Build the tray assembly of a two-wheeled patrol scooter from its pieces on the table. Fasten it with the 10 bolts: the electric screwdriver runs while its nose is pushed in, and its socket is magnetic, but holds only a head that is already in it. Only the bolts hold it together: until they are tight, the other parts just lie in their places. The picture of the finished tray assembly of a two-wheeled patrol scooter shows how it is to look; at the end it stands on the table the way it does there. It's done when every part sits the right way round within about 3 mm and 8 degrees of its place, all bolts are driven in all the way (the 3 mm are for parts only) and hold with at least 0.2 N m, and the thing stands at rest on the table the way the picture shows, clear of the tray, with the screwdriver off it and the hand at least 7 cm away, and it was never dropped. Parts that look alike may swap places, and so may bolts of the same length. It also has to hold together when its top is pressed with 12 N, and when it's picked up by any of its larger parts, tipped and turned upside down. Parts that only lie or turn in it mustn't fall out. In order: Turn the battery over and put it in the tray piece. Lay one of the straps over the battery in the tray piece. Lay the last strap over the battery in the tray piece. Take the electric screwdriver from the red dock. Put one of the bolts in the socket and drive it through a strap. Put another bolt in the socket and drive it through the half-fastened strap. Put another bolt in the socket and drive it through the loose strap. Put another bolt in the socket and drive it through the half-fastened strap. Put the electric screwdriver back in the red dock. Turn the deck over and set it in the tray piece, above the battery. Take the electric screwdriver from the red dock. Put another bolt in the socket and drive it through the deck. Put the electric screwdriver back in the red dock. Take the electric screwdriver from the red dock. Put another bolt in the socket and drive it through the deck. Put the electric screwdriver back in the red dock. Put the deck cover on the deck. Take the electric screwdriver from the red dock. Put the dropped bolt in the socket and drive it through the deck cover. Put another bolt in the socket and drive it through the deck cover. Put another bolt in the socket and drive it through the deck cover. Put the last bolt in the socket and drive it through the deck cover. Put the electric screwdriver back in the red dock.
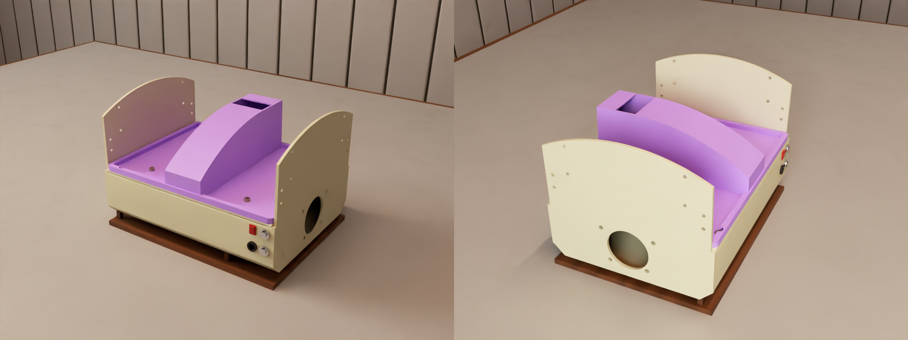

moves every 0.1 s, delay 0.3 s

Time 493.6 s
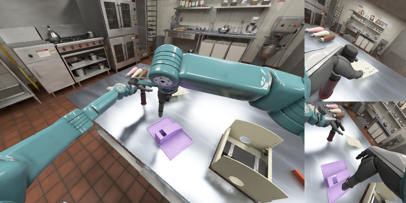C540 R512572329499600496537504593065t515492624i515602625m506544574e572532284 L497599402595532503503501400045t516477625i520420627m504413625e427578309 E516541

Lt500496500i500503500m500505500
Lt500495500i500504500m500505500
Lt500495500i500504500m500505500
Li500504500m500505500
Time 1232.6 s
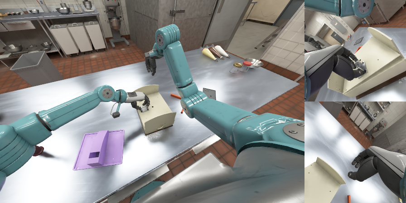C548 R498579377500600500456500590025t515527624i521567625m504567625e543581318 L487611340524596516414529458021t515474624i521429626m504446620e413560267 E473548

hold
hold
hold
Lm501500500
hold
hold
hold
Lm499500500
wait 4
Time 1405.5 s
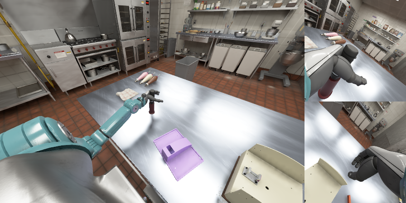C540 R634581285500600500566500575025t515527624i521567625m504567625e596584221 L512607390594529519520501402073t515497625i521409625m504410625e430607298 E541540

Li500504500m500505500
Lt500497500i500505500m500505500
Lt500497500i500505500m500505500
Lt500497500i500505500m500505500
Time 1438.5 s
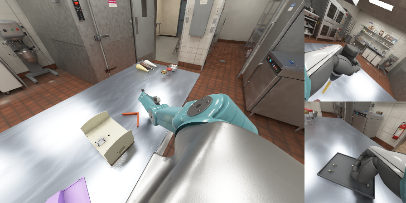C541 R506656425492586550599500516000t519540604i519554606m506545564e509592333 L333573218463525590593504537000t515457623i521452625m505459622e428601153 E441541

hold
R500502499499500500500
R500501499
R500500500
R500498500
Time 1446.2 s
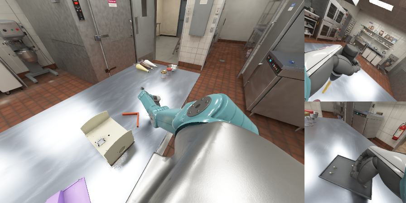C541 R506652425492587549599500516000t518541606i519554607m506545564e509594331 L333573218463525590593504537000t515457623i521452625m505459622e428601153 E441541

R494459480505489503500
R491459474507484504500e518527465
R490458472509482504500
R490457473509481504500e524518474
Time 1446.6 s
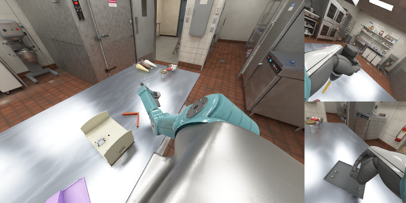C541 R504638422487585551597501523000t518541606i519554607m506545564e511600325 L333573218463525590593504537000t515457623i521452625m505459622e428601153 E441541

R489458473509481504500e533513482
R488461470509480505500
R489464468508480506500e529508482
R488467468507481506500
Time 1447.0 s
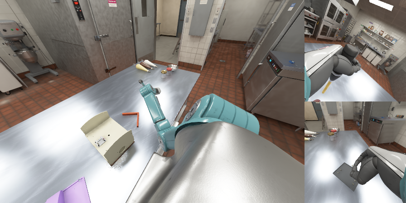C541 R499619410468577555588502548000t518541606i519554607m506545564e519610311 L333573218463525590593504537000t515457623i521452625m505459622e428601153 E441541

R485472468506481507500 L506498504499502500500
R482478467504481508500e525502488 L515495510499506500500
R480485464502481509500e533500489 L525491516500510500500
R479492459501482510500i500497499e533499484 L535487521500513499500
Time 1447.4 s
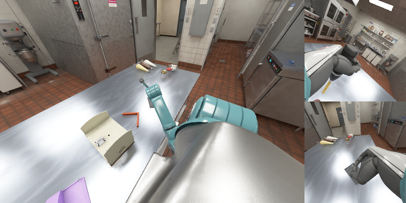C541 R493604397447567552571502570000t518541606i519554607m506545564e531614304 L333573218464525590593504536000t515457623i521452625m505459622e428601153 E441541

R478498455499482511500e537497481 L540487524499515499500
R478500454498481512500 L540489525499516500500
R478501455499481512500e532495479 L540489527500516500500
R477502456499482512500t500503499e534492483 L540487528500516499500
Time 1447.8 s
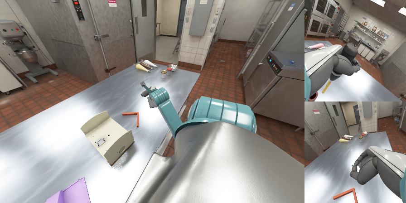C541 R484598380427557537549507587000t518541606i519554607m506545564e543614297 L346569226478525594598504522000t515457623i521452625m505459622e429600150 E441541

R476503456498481511500 L540486528500516500500
R476502457498481511500e523491486 L539487528500516500500
R476501457498482512500 L539489528500516500500
R475501456498482512500 L540489528499516500500
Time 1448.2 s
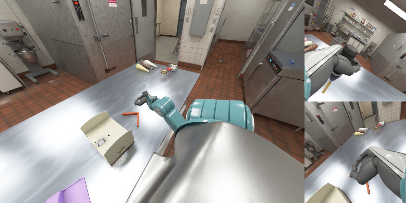C541 R473598360412544514523514596000t518541606i519553607m506545564e556612289 L364564237500525597600503499000t515457623i521452625m505459622e429598147 E441541

R475502454499481511500 L541489527499516500500
R476502453499481511500 L541489526500516500500
R476502453498481511500 L541489527500516500500
R475503454498482511500i501497498e510494515 L540489527500516499500
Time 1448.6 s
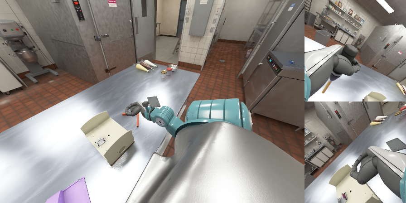C541 R462598340405529489494517598000t518541606i519553607m506545564e563609282 L382560249523525594597504476000t515457623i521452625m505459622e425597149 E441541

R475503455498482512500 L539488527500516500500
R477503456499481511500 L539489528499516500500
R476502456499481511500 L540490529499516500500
R474503456498481511500 L542490530500516500500
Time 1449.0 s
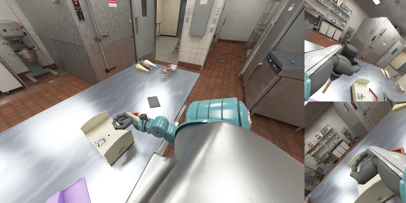C541 R452598319408514463465515593000t518541606i519553607m506545564e568607284 L401555260544524587589503454000t515457623i521452625m505459622e420596156 E441541

R473504456499482511500 L542489530500516500500
R474505456499482511500 L541488530500516500500
R475505457499482510500 L539487528500515500500
R476506459499482509500 L539488526500514500500
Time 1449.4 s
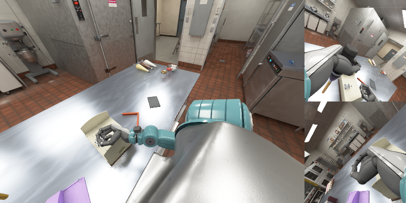C541 R441597299420498440440509579000t518541606i519553607m506545564e566606297 L419551272563524574575503434000t515457623i521452625m505459622e415594169 E441541

R481510470498485508500 L533491522500512500500
R489517487498489505500 L523493516500509500500
R496516498499493502500i500497499 L513495510500505500500
hold
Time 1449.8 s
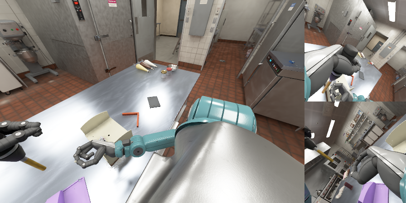C541 R431599280439486422421499561000t518541606i520553607m506545564e551605316 L437546283578523558559503419000t515457623i521452624m505459622e412592185 E441541

Rt501503498
R500500500500499499500 L499499499500500501500
hold
hold
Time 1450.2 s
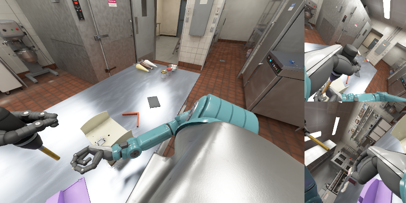C541 R430603278447483417416497555000t518541606i519553607m506545564e541600327 L442545287582523553554503416000t515457623i521452624m505459622e412590192 E441541

hold
hold
E506501
E526505
L500500500500500501500 E557512
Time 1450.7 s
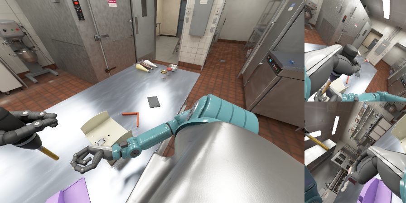C541 R430603278447483417416498554000t519541606i519553607m506545564e541599328 L442545287582523553553503416000t515457623i521452624m505459622e412590192 E441541

E590519
E617525
E631528
L500499499 E631528
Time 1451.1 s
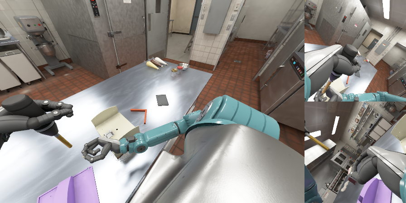C543 R438603288436483425425498566000t519541606i519553607m506545564e555599321 L451544295589523540541504409000t515457623i521452624m505459622e407590205 E449543

E616525
E589519
E553512
hold
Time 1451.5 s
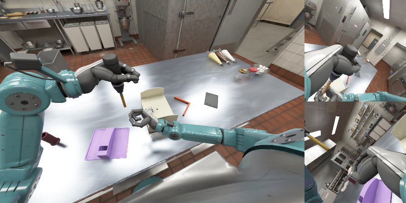C549 R477600313406483471471498596000t519541606i519553607m506545564e594597279 L492542311596523487486504401000t515457623i521452624m505459622e408587259 E481550

hold
hold
hold
hold
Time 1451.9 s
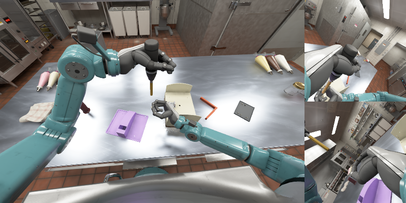C552 R497599316402483494494498600000t519541606i519553607m506545564e603596256 L512541311591523465463504407000t515457623i521452624m505459622e417586280 E495553

Lt512469483
hold
hold
hold
hold
hold
hold
hold
hold
hold
hold
hold
hold
hold
hold
Ri500498499
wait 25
L500500500
L500508500500501501500
L501518500500502501500
L502526501500503501500
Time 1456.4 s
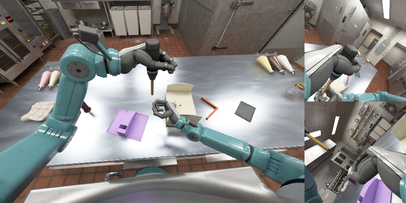C553 R498599316402483495495498600000t519541606i519553607m506545564e603596255 L512541311590523464462504407000t515457623i521452625m505459622e417586281 E495553

L502530500500504500500
L502528500501504500500
L501523500
L501514500500501501500
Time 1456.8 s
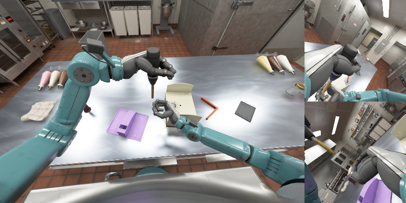C552 R498599316402483495495498600000t519541606i519553607m506545564e603596255 L512548311589524462460503408000t515457623i521452625m505459622e417589277 E495553

L500505500
hold
L500500500
hold
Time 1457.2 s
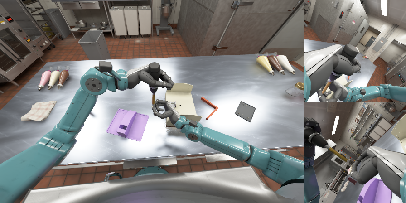C553 R498599316402483495495498600000t519541606i519553607m506545564e603596255 L513557311588523459457504410000t515457623i521452625m505459622e416594272 E495553

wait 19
Rt500504497
hold
hold
hold
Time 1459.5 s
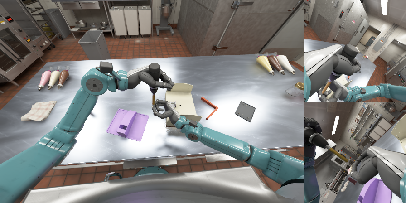C553 R498599316402483495495498600000t519541606i519553607m506545564e603596255 L513558311588523458456504410000t515457623i521452625m505459622e416594272 E495553

hold
hold
hold
hold
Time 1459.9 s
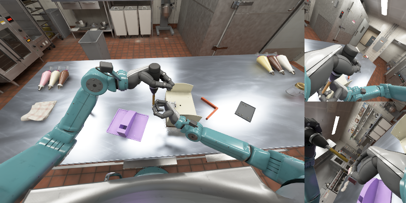C553 R498599316402483495495498600000t518541606i519553607m506545564e603596255 L513558311588523458456504410000t515457623i521452625m505459622e416594272 E495553

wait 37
L499500501501498501500
L499501502501496500500
L499501502500495500500
L499501501500494500500t512469482
L499501501500494501500
L499502501500495501500
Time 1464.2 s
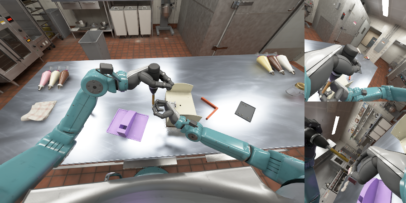C553 R498599316402483495495498600000t518541606i519553607m506545564e603596255 L513558312589523462460504408000t515457623i521452625m505459622e416594271 E495553

L499502502500495501500
L500501502500495500500
L500501501501495500500
L499503501501495501500
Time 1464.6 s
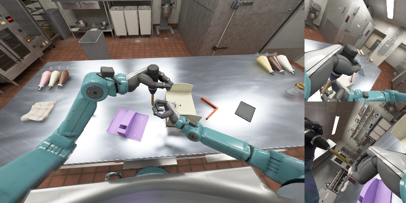C552 R498599316402483495495498600000t518541606i519553607m506545564e603596255 L512559313592524469468503405000t515457623i521452625m505459622e416596269 E495553

L499505500500497501500
L500505500
L500504500
hold
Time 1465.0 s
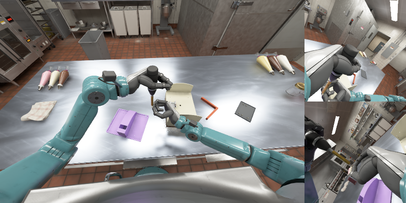C552 R498599316402483495495498600000t518541606i519553607m506545564e603596255 L512560314594524476475504403000t515457623i521452625m505459622e417598267 E495553

hold
L499500500
L500500500
hold
L501500500
L501500500
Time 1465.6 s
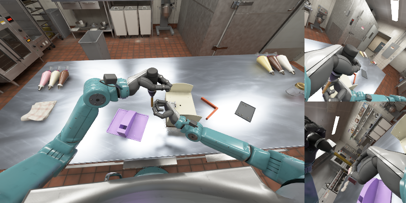C553 R498599316402483495495498600000t518541606i519553607m506545564e603596255 L512562313594524476475504403000t515457623i521452625m505459622e416598266 E495553

hold
hold
hold
hold
L499500501
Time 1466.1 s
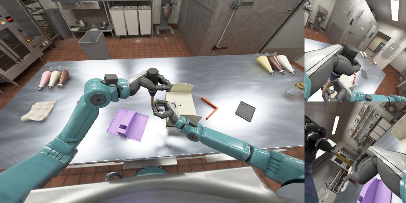C553 R498599316402483495495498600000t518541606i519553607m506545564e603596255 L513562314594524476475504403000t515457623i521452625m505459622e417599266 E495553

L498500501
hold
L499499499
hold
Rt501504498 L500499499
hold
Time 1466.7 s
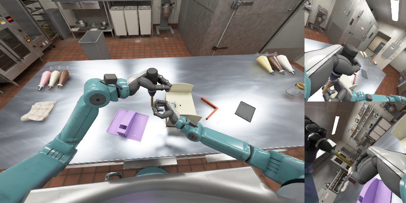C553 R498599316402483495495498600000t518541606i519553607m506545564e603596255 L512562314594524476475504403000t515457623i521452625m505459622e416598265 E495553

L501500500
hold
L501500500
hold
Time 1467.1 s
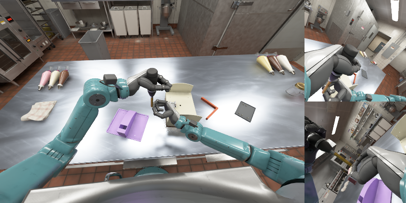C553 R498599316402483495495498600000t518541606i519553607m506545564e603596255 L512562313594524476475504403000t515457623i521452625m505459622e416599265 E495553

L500500501
L499500501
L498499500
hold
